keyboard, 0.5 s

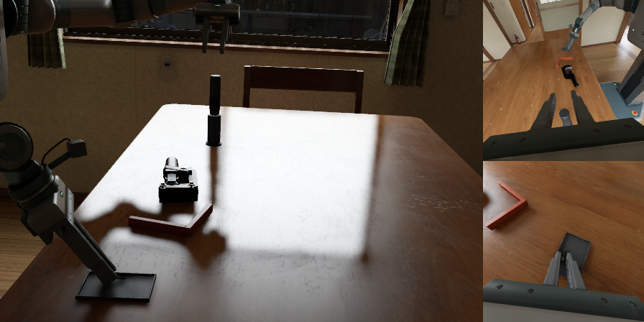R -200 470 819, 52 84 15, 27 0 -96, 15. L -71 204 1623, -3 59 -80, -100 0 4, 38. Base. Camera 490, 1 31 95, 100 -4 0

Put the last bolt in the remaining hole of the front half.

R> d1 f1 x15
